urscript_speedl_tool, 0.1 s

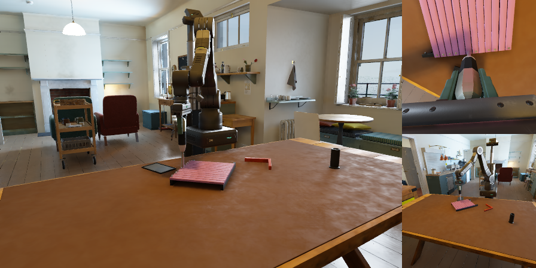R -87 212 1206, -1 100 0, -29 0 -96, 33. Base. Camera 415, 0 19 98, 100 1 0

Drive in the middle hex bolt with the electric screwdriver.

speedl(in_tool([0.005, 0.006, 0.014, 0.00, 0.00, 0.00]), a=5)
rq_move(254)
set_base([0.000, 0.000, 0.00])
